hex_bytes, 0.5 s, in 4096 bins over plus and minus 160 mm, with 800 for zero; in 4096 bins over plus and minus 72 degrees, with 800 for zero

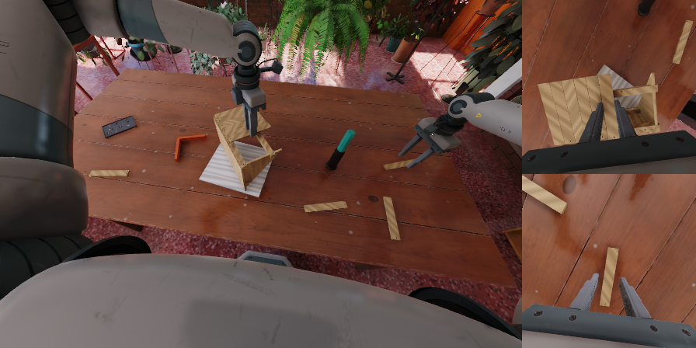R 610 586 437, 0 100 0, -20 0 98, 50. L -35 438 458, 0 100 0, 45 0 -89, 26. Base. Camera 629, 0 85 53, 100 0 0

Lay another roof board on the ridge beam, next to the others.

8008008008008008009C08047F48208068027F9FF8800800800
